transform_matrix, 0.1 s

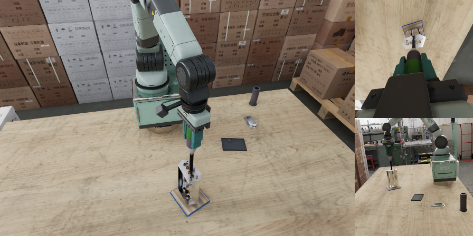R 463 52 326, 0 0 -100, 95 32 0, 36. Camera 904 -67 800, -75 13 -65, 18 98 -1
matrix: -0.315 0.949 0.001 0.463 0.949 0.315 -0.004 0.052 -0.004 0.000 -1.000 0.326; gripper: 0.036

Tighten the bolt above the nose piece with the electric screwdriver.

matrix: -0.315 0.949 0.003 0.463 0.949 0.315 -0.003 0.052 -0.004 0.002 -1.000 0.334; gripper: 0.000
